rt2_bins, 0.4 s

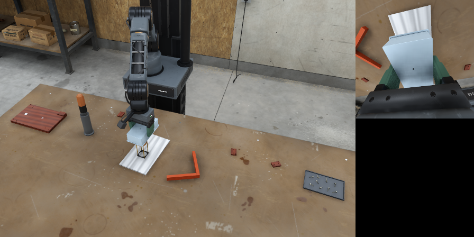R 569 184 148, 0 0 -100, -12 -99 0, 67. Base. Camera 1387 611 979, -72 -24 -65, -32 95 0

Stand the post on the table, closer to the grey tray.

0 127 129 142 128 128 126 100 128 128 128
